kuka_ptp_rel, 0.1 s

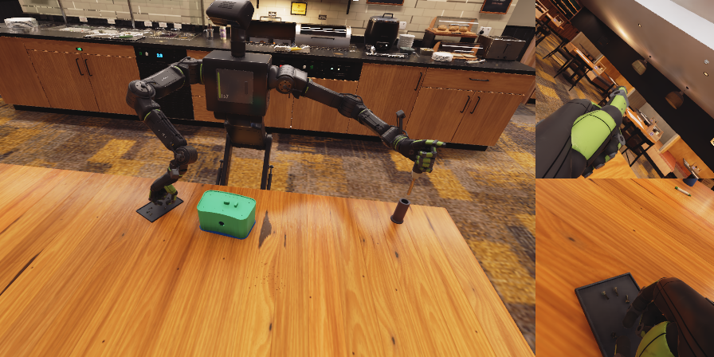R joints 89 18 -121 79 67 -83 154, 559 -172 15, 18 9 -98, 17 -98 -6, 2, tips 17 34 106, 19 60 108, 6 43 74, -10 40 66, -21 39 60. L joints -16 71 22 73 28 10 126, 510 686 299, 94 -35 3, -34 -93 -17, 0, tips 54 -100 78, 22 -45 79, 5 -41 77, -11 -40 77, -30 -50 79. Torso joints 372. Base. Camera 1303 288 748, -80 -8 -59, -13 99 5

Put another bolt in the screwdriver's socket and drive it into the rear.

R: PTP_REL {A1 -0.39, A2 -0.18, A3 -0.04, A4 -0.49, A5 -0.19, A6 0.24, A7 -0.06}
R: GRIP(2.5)
